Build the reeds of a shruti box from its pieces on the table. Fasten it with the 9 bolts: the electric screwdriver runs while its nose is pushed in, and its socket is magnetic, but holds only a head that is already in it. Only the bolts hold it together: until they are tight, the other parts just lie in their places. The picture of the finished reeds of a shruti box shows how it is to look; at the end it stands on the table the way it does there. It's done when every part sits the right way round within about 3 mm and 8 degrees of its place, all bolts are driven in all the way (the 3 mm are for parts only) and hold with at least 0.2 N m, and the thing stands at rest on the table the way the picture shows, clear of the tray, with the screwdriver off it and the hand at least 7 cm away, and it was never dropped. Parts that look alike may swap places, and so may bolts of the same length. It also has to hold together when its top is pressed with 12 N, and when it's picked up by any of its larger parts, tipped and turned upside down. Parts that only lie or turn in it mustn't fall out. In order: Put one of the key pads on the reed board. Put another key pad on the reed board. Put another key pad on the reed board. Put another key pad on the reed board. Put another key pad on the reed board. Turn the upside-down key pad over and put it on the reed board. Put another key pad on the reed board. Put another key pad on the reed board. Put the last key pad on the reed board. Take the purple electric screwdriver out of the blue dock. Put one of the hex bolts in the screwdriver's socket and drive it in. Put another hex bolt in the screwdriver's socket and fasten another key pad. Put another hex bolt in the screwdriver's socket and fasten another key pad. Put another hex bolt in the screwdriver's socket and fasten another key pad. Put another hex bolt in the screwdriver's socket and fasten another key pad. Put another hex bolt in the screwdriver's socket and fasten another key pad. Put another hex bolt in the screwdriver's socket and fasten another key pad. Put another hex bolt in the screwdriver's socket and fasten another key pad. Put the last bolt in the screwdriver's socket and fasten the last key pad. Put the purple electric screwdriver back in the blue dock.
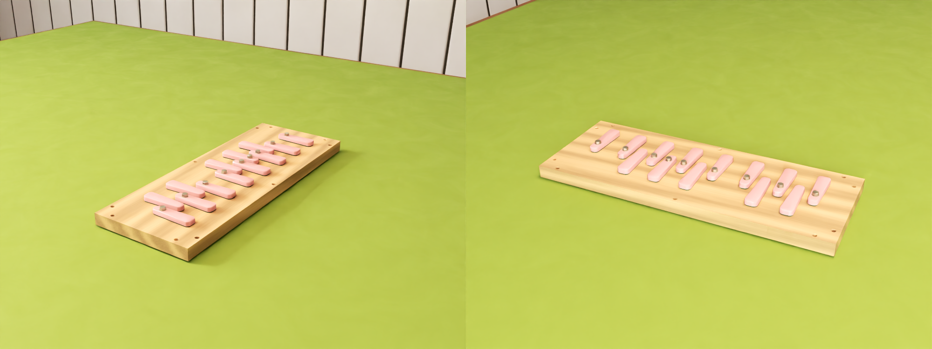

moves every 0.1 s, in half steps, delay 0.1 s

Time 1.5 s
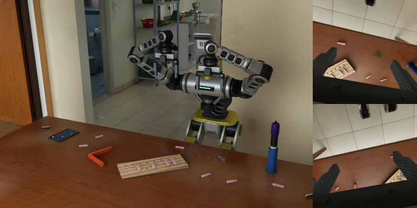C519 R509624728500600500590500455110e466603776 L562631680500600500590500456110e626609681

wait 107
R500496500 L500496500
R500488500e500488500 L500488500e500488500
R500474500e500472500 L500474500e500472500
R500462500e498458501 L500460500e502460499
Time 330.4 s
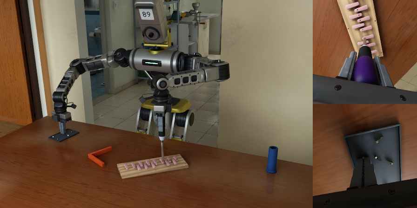C519 R361703724500600500584500445002e376622789 L502658626501600500520500598034e569598651

hold
L501500502
hold
L499500502
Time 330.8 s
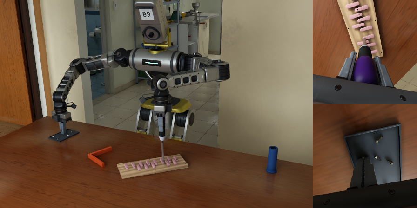C519 R361703724500600500584500445002e376622789 L502658626501600500520500598034e569598652

L499500502
hold
L498500501
L497498497
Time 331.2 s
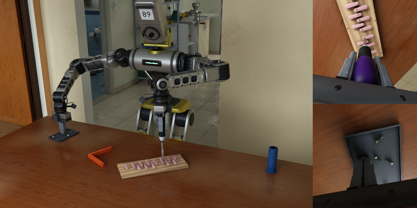C519 R361703724500600500584500445002e376622789 L502658627501600500520500598034e569598651

L499498498
L500500500
hold
L500500500
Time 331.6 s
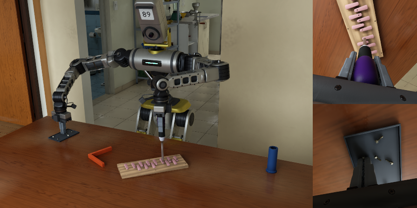C519 R361703724500600500584500445002e376622789 L502659626501600500520499598034e569598651

hold
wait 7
L500500500
L500502500
L500502500
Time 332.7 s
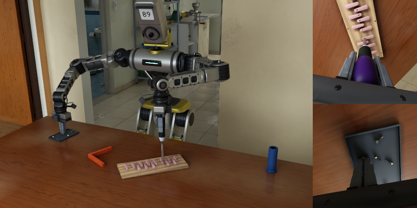C519 R361703724500600500584500445002e376622789 L502659626501600500520499598034e569599651

L502502499
hold
L502500501
L501500502
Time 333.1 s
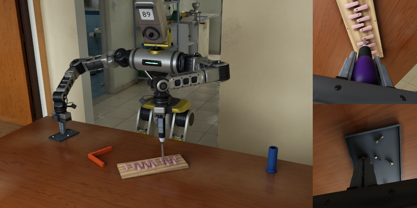C519 R361703724500600500584500445002e376622789 L502660626500600501520499598034e569599651

L499500502
hold
hold
L498500501
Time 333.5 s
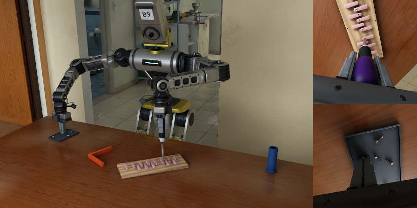C519 R361703724500600500584500445002e376622789 L502660627501600500520500598034e569599651

L498500499
hold
hold
L500500500
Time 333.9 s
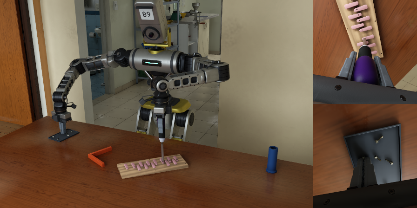C519 R361703724500600500584500445002e376622789 L502660627501600500520499598034e569599651

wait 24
R500498500
R500490500
R501480498
R504468493498502499500
R514464482497508495500
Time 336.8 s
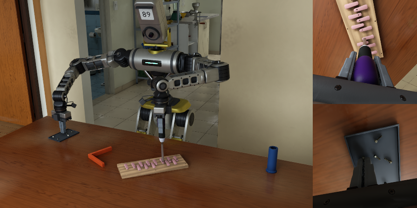C519 R361702724500600500584500445002e376621790 L502660627501600500520499598034e569599651

R531468463495516491500
R549474443496522486500 L502502499
R560480432495528483500 L502506499
R565486427493530481500 L502510499
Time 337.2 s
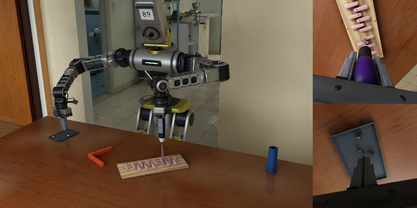C519 R367695717506600497577493437002e376622787 L502660627501600500520499598034e569599651

R567490424494530479500 L500516500
R569492424496530478500 L500518500
R571492425496532478500 L502518499
R572492427496532478500 L502520499
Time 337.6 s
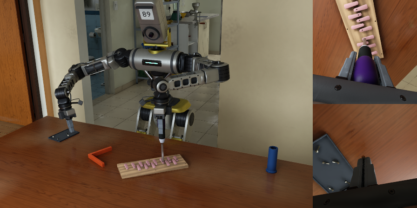C519 R382692701520598490559480422002e376629777 L502661627501600500520500598034e569600651

R574494427498530478500e509524448
R575496426500528477500
R575494426500528477500
R575494426502528477500
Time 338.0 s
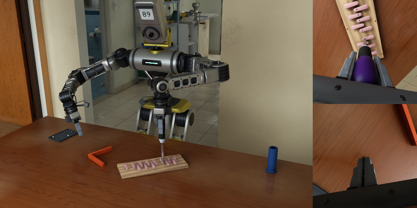C519 R397691685532593483536472411002e378635766 L502661627501600500520500598034e569600651

R575494426502528477500
R578498427504528476500
R579498431503528474500
R579498431503526474500
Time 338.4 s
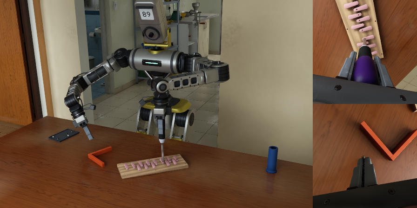C519 R414690670544587477512469406002e383641754 L502661627501600500520500598034e569600651

R579500431505526474500
R579500431507526473500
R579500433507524473500
R580502437507524473500
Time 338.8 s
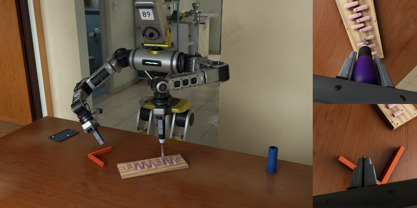C519 R431689655555578471487474404002e391647743 L502661627501600500520500598034e569600651

R581502439509524473500
R581504439509522473500
R581506439509520473500
R580510443511520472500
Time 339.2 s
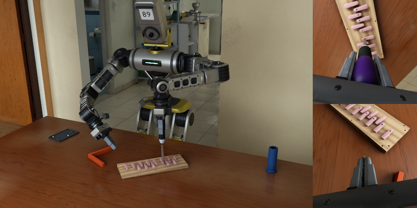C519 R448690642565568466467485407002e402651732 L502661627501600500520500598034e569600651

R575514449510518477500
R563520458507512481500
R546528469503508489500
R530534480501504496500
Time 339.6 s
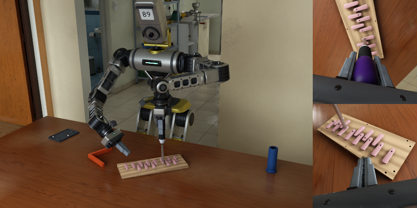C519 R464693632572558462454499411002e415653723 L502662627501600500520500598034e569600651

R518532489
R509524494
R501518498
R499510498
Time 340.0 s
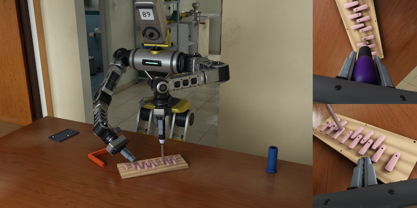C519 R468699629572557461453500412002e421653720 L502662627501600500520500598034e569600651

hold
hold
hold
hold
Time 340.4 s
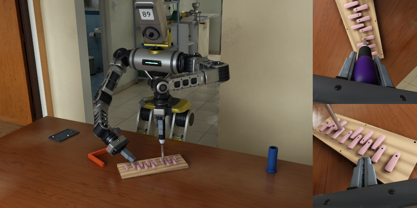C519 R469699628573556461453500412002e422653720 L502662627501600500520500598034e569600651

hold
hold
hold
hold
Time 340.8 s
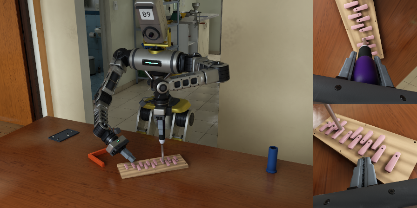C519 R469699628573556461453500412002e422653720 L502662627501600500520500598034e569600651

hold
hold
hold
hold
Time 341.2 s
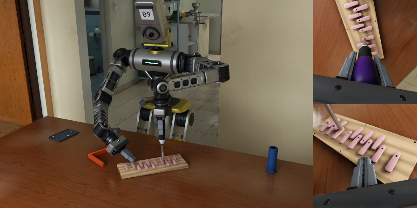C519 R469699628573556461453500412002e422653720 L502662627501600500520500598034e569600651

hold
hold
hold
hold
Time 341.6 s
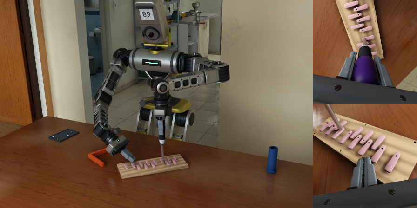C519 R469699628573556461453500412002e422653720 L502662627500600500519500598034e569600651

hold
hold
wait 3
L500508500
L500504500
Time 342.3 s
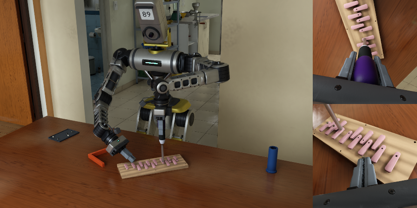C519 R469699628573556461453500412002e422653720 L502662627501600500519500598034e569600651

L500500500
L500498500
L500498500
hold
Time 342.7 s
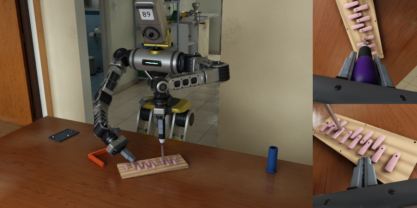C519 R469699628573556461453500412002e422653720 L502661627501600500520500598034e569600651

hold
hold
hold
hold
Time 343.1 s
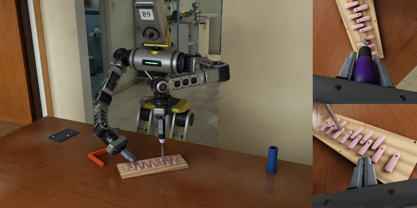C519 R469699628573556461453500412002e422653720 L502661627501600500520500598034e569600651

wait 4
L499498498
L499494498
L499486498
L502474499
L502456499
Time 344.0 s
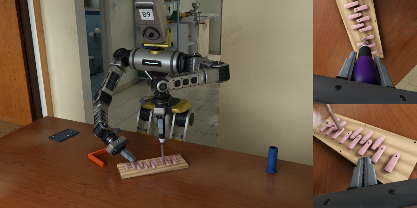C519 R469699628573556461453500412002e422653720 L502660627501600500520500598034e569600651

L500444500
R497504503 L498430501
R493494504 L498420501e497462505
R489476513499498496500 L486424508
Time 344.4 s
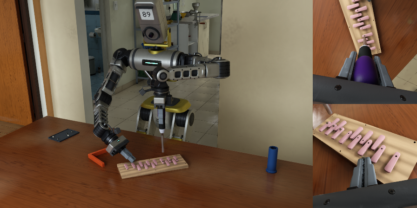C519 R468699628573557461453500412002e421653720 L502647627500600500520500598034e569595652

R492454525494496487500 L470438518
R496450540489494474500 L448460530
R504452555483490461500 L428478542
R507460564479488452500e504552563 L416488551
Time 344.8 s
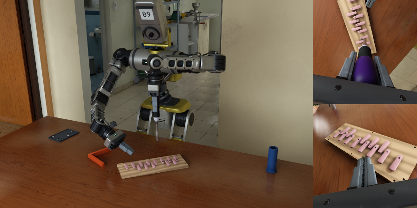C519 R467690635581544461456501410002e416656726 L494636631501600500520500598034e564589652

R505466567478488450500 L414488556
R503476557480490458500 L418488557
R501484541485494469500 L422490556
R500492523491498482500 L438492546e443484505
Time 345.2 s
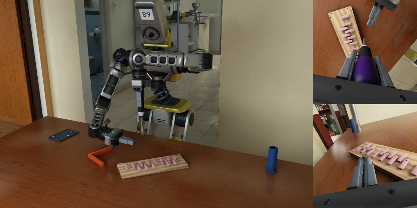C519 R468683647592511463463500407002e418666738 L476633643501600500520499598034e549586650

L457494532
L478496518
R502500499500498500500 L492498508
hold
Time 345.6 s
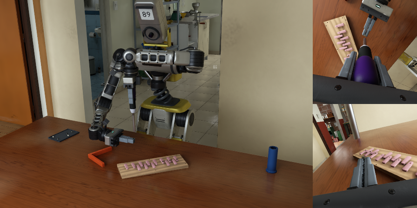C519 R468683649593505463463500407002e419667741 L468633650501600500520500598034e540584651

L500500500
hold
hold
L500498500
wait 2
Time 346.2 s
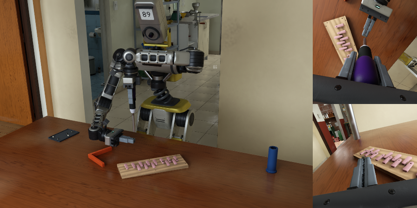C519 R468683649593505464464500407002e419667740 L468633650501600500520499598034e540584651

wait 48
L500506500
L498516499
L498526499
L496530499
R501500502 L498530501
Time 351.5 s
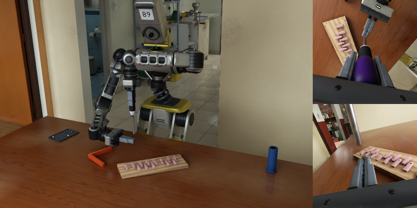C519 R468683649593505464464500407002e419667740 L468636649501600500520499598034e539585651

L498524501
L500516500
L500512500
L500514500
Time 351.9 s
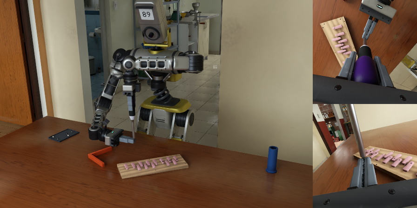C519 R468683649593505464464500407002e419667740 L467641649501600500520499598034e539588650

L500516500
L500514500
hold
hold
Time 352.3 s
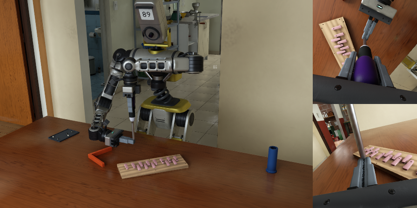C519 R468683649593506464464500407002e419667740 L467643649501600501520499598034e539589650

hold
L502504499
L502500499
L500498500
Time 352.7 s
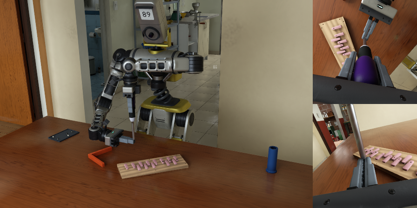C519 R468683649593506464464500407003e419667740 L467643649501600501519499598034e539589650

L500496500
L500498500
R500498500
hold
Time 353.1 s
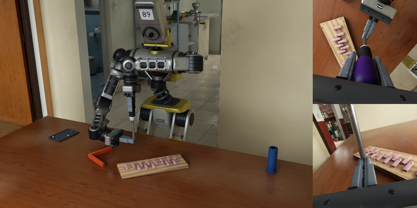C519 R468683649593505464464500407002e419667740 L467642649501600501520499598034e539588650

hold
hold
hold
L500500500
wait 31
R500500500500500500508
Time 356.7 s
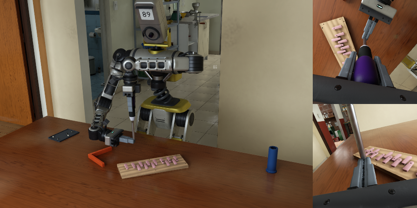C519 R468683649593505464464500407002e419667740 L467642649501600501520499598034e539589650

hold
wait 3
L500496500
L500492500
R493498504 L500490500
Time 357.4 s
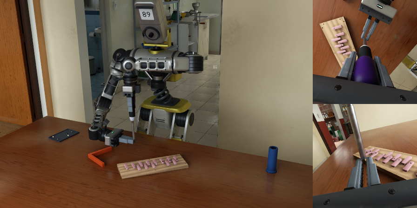C519 R468683649593505464464500407009e419667740 L467642649501600500520499598034e539589650

R482498509 L500490500
R465500516504500501500 L500492500
R449500520511502503500 L503496497
R436500525523504510500 L515504486
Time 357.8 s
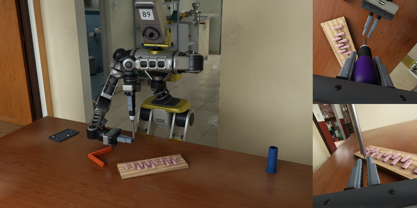C519 R463683651593507464464502407009e415667743 L467641649501600500520499598034e539588650

R430504531537504515505 L530512471
R424508535546508519500 L547520452
R419510536549510522500 L559524441
R415512539552514523497 L566526439
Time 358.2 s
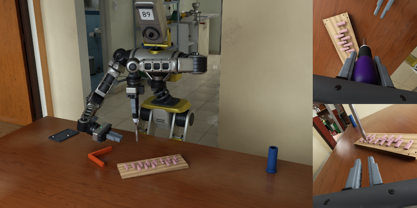C519 R450683657590524464459520411014e404663749 L473643643501600500520499598034e545590649

R413512540552516523500 L569528440e556514502
R412514542550520524500 L567526443
R410514545548522524500 L562522446
R407514548548524526500 L545514461
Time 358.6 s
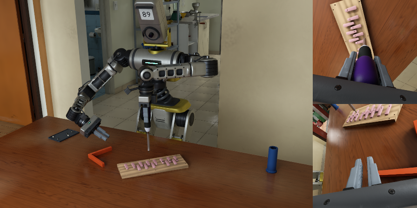C519 R431686666579552468444542429011e391653755 L487650630500600500520499598034e557594649

R403514549547528527500 L531508475
R401514549543530528500 L513502488
R400516552540532527500 L505500497
R400516554536534528500
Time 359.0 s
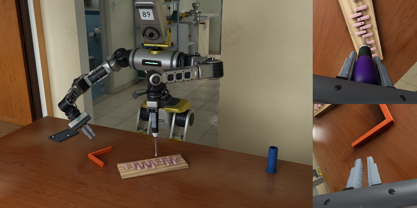C519 R411689676561576475423548458011e383643762 L494652624501600500520499598034e562595650

R400516554535536530500
R402516553533536531500
R404516551529536530500
R404518553525536531500
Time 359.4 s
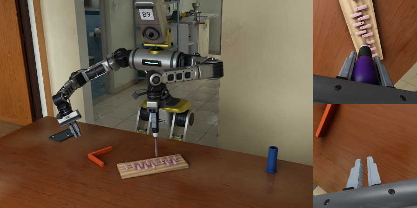C519 R390692688538591484407537492011e379636767 L495652624501600500520500598034e562596650

R405516554523536531500
R407516554520536530500
R412516550518534530500
R434514540513528524500
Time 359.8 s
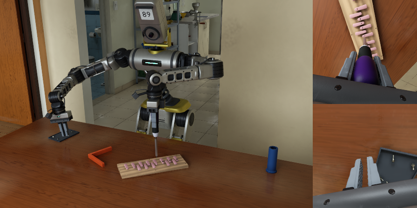C519 R369696699513599494404514523011e377631772 L494652624501600500520500598034e562595650

R457508526509518516500
R479504514505508509500
hold
hold
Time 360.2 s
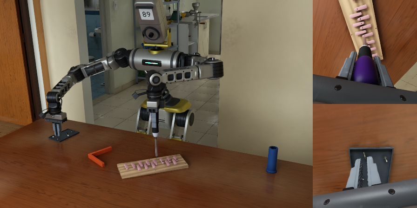C519 R359698705500600500407500537011e376630774 L494652624501600500520500598034e562595650

hold
R500500500
hold
hold
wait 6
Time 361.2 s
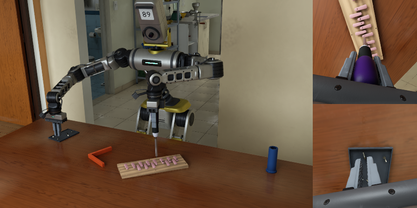C519 R359698705500600500407500537011e376630774 L494652624501600500520500598034e562595650

hold
hold
hold
hold
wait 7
